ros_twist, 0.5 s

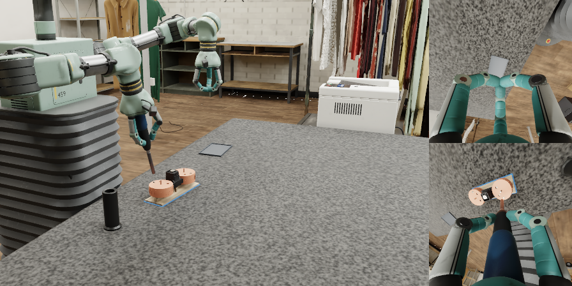R 445 -88 208, 3 31 -95, -85 -50 -18, 22, tips 0 -16 146, 20 9 146, -16 11 145. L 451 340 269, -1 0 -100, -67 -74 0, 0, tips 0 7 133, 7 -4 133, -6 -4 133. Base. Camera 1097 -1095 555, -38 88 -30, 92 40 0

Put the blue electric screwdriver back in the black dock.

right_twist: {linear: {x: -0.009, y: -0.174, z: 0.077}, angular: {x: -0.33, y: -0.12, z: 0.50}}
right_gripper: {position: 0.007}
right_thumb: {thumb_x: 0.000, thumb_y: 0.000, thumb_z: 0.000}
right_index: {index_x: 0.000, index_y: 0.000, index_z: 0.000}
right_middle: {middle_x: 0.000, middle_y: 0.000, middle_z: 0.000}
left_twist: {linear: {x: 0.000, y: 0.000, z: 0.000}, angular: {x: 0.00, y: 0.00, z: 0.00}}
left_gripper: {position: 0.000}
left_thumb: {thumb_x: 0.000, thumb_y: 0.000, thumb_z: 0.000}
left_index: {index_x: 0.000, index_y: 0.000, index_z: 0.000}
left_middle: {middle_x: 0.000, middle_y: 0.000, middle_z: 0.000}
cmd_vel: {linear: {x: 0.000, y: 0.000}, angular: {z: 0.000}}
